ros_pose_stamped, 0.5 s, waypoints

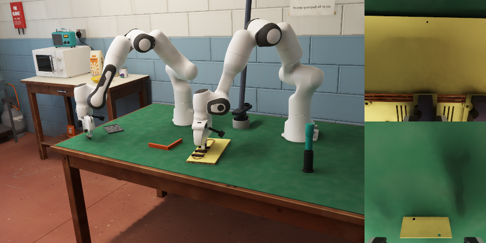R 531 -729 40, 0 0 -100, 43 90 0, 80. L 423 -9 32, 0 0 -100, 97 24 0, 12. Camera 1935 900 729, -79 -54 -30, -54 84 -7
right_pose: {position: {x: 0.5312, y: -0.7287, z: 0.0396}, orientation: {x: -0.219, y: -0.976, z: -0.001, w: 0.001}}
right_gripper: {position: 0.0800}
left_pose: {position: {x: 0.4229, y: -0.0095, z: 0.0317}, orientation: {x: 0.616, y: 0.788, z: 0.000, w: 0.001}}
left_gripper: {position: 0.0125}

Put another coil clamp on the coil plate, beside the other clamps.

left_pose: {position: {x: 0.4226, y: -0.0104, z: 0.0302}, orientation: {x: 0.616, y: 0.788, z: -0.001, w: 0.001}}
left_gripper: {position: 0.0265}
